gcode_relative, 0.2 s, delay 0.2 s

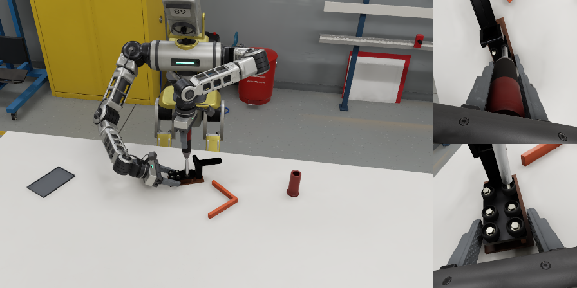R 483 -13 16, -23 85 -46, 96 26 0, 58. L 485 33 188, 0 0 -100, 97 -26 0, 33. Base. Camera 1684 150 1055, -81 -1 -59, -3 100 2

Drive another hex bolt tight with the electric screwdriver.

T1 G91 G1 X0.0 Y0.0 Z0.0 A0.0 B0.0 C0.0 S45.0
T2 G91 G1 X0.0 Y0.0 Z-4.2 A0.0 B0.0 C0.0 S9.9
